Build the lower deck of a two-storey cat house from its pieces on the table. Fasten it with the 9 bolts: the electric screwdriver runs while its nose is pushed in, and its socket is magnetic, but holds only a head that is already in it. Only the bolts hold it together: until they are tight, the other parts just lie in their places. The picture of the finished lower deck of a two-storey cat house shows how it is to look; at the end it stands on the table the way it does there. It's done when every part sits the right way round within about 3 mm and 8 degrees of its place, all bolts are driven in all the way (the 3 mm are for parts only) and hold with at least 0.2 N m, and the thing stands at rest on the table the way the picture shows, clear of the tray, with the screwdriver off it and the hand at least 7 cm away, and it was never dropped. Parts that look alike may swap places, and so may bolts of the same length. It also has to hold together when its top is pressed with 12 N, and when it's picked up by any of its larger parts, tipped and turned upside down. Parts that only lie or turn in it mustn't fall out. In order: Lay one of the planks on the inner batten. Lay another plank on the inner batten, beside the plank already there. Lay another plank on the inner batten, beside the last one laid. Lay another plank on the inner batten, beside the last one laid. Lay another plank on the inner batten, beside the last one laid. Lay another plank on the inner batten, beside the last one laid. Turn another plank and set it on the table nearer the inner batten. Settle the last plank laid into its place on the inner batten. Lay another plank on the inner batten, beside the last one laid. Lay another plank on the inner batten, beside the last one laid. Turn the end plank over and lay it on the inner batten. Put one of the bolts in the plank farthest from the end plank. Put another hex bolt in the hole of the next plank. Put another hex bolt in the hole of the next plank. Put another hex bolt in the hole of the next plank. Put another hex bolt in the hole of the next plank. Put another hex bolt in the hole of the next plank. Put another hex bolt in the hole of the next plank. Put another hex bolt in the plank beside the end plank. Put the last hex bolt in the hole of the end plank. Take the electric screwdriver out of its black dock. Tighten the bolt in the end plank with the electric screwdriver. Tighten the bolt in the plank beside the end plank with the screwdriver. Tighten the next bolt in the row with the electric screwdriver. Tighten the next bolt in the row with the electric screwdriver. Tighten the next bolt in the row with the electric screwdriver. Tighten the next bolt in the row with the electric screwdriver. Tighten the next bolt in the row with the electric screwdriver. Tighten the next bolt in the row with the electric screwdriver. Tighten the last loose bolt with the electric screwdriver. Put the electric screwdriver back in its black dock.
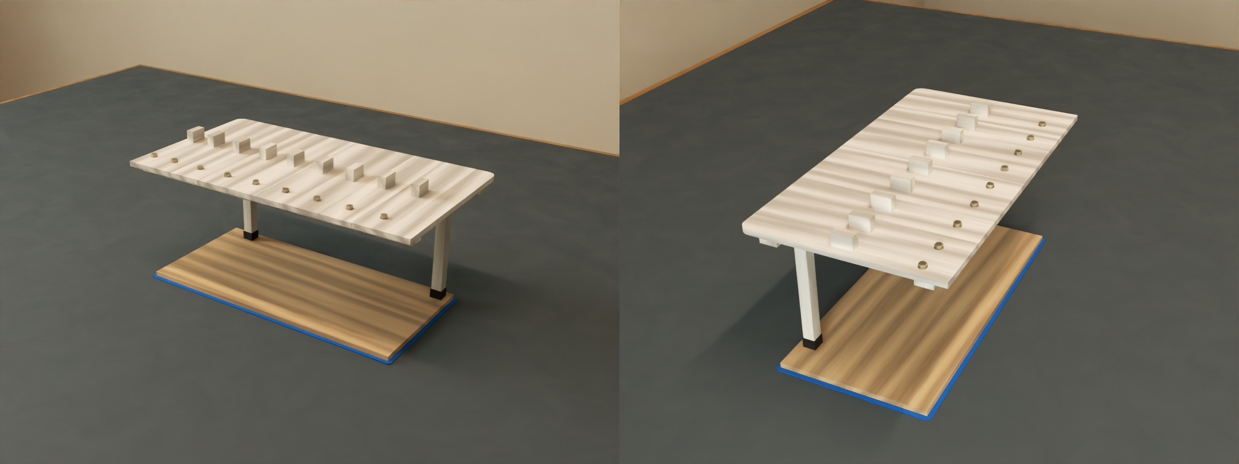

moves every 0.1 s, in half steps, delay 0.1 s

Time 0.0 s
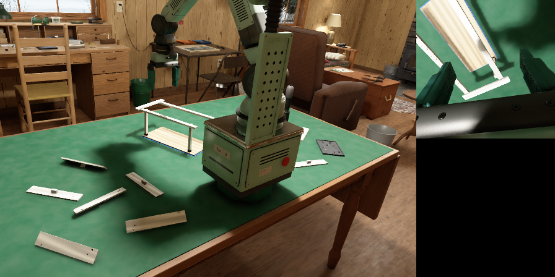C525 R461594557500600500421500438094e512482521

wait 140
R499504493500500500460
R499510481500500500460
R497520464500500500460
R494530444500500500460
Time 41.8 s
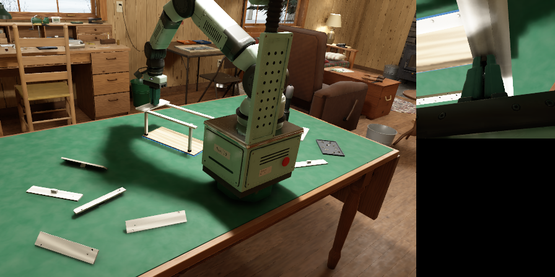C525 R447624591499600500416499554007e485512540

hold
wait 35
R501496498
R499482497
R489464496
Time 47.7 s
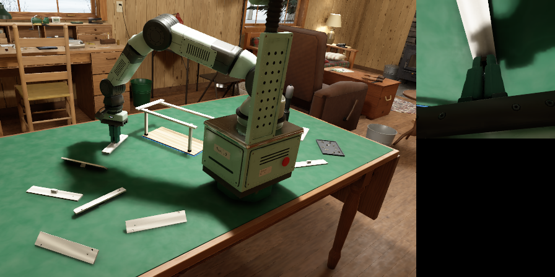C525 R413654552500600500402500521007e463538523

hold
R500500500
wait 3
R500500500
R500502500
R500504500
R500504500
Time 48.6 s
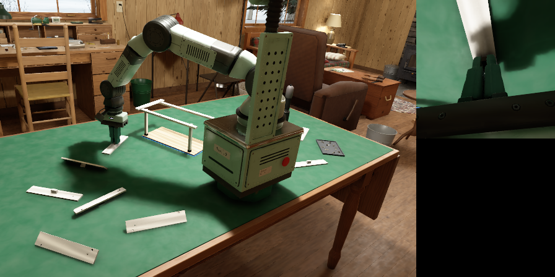C525 R413655552500600500402500521007e463539523

R500504500
R500504500
R500506500
hold
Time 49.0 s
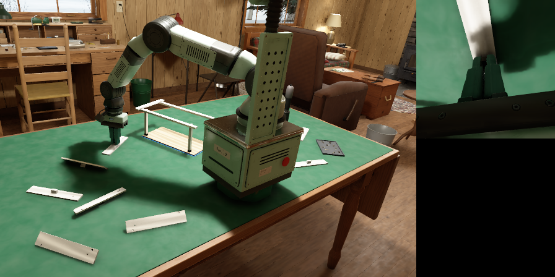C525 R413656552500600500402500521007e463539523

R500500500
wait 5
R500500500500500500514
R500500500500500500512
hold
hold
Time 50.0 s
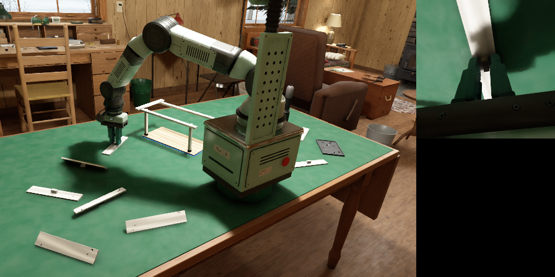C525 R413656552500600500402500521019e463539523

R500500500500500500523
R500492500
R500478500
R500466500
R500458500
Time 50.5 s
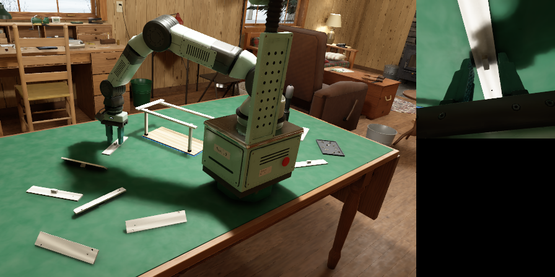C525 R413654552500600500402500521042e463538523

R502464501
R502476501
R500488500
hold
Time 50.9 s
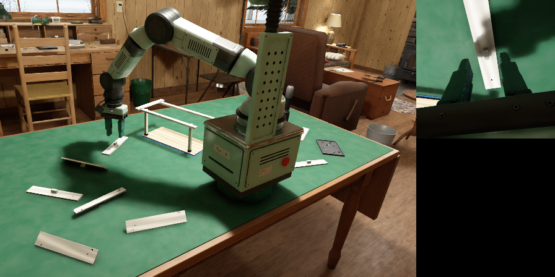C525 R413647552500600500402500521042e465532522

hold
R499500502
hold
hold
hold
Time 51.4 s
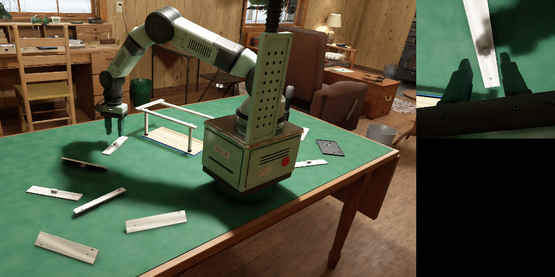C525 R413646552500600500402500521042e465532522

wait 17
R502502501
R502502501500498500500
R500502500
hold
hold
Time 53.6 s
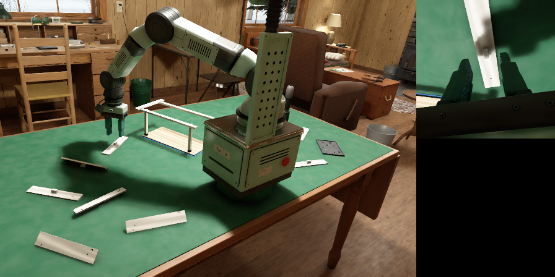C525 R413647552500600500402500520042e465532522

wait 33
R500508500500500500480
R499522502
R497534501
R498542499500502500500
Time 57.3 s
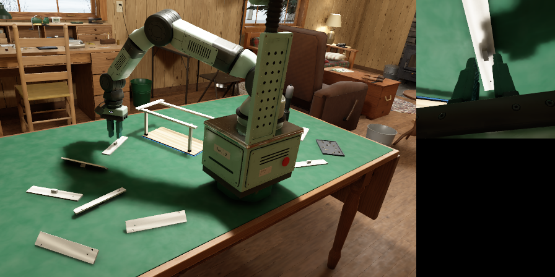C525 R413650552500600500402500520022e464534523

R501538498
R501526498
R500512500
R500504500
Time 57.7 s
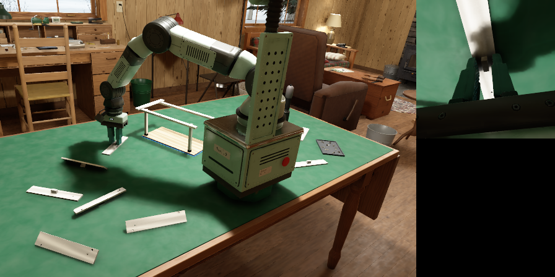C525 R413657552500600500402500521022e463540524

hold
R501500498500500500478
hold
R498500499
hold
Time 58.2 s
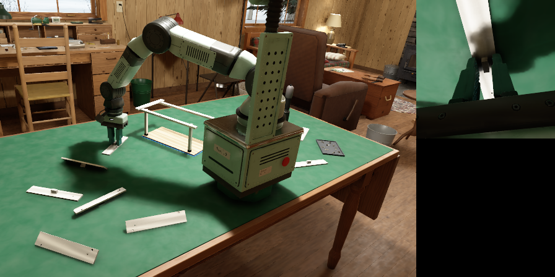C525 R413657552500600500402500521020e463540523

hold
hold
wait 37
R500494500
R500482500
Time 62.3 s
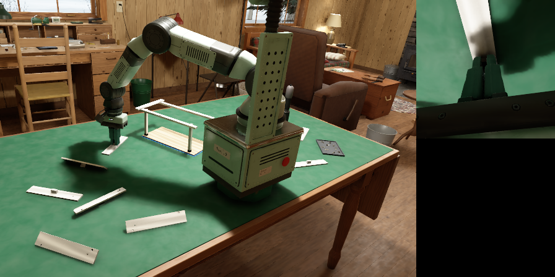C525 R413657552500600500402500521007e463540523

R500462504
R501440514
R499426531
R493416551500502500500
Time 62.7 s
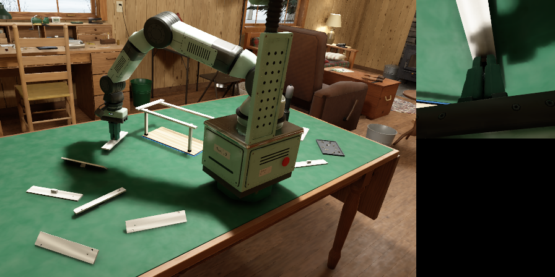C525 R413649553500600500402500521007e464534523

R494416565500506500500
R498414574500512500500
R508422573500516500500
R522422576500518500500
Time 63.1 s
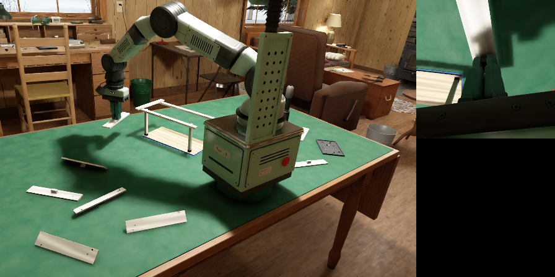C525 R412633564500600500403499524007e469528528

R540430572500520500500
R559442560500518500500
R577458547500518500500
R592474539500520500500
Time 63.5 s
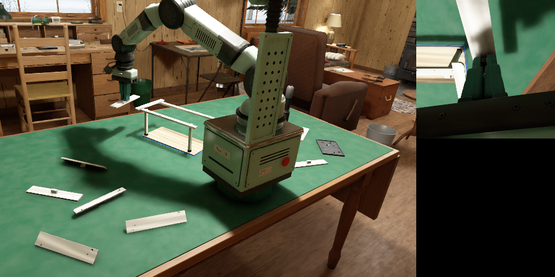C525 R420616581499600500408499538007e475520534

R596496528499518497500
R597512523499516497500
R581526519500514500500
R555538512500508500500
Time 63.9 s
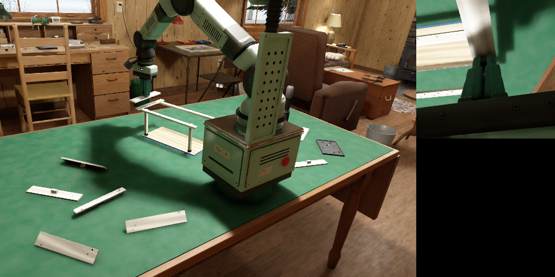C525 R440614588500600500414500551007e484510536

R528540506
R511530504
R504518502
R498508499
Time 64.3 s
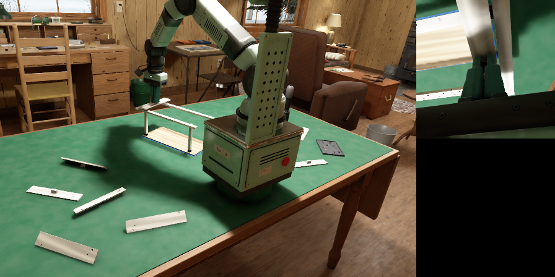C525 R448621590500600500416500554007e486511540

R498504499
hold
hold
R500500500
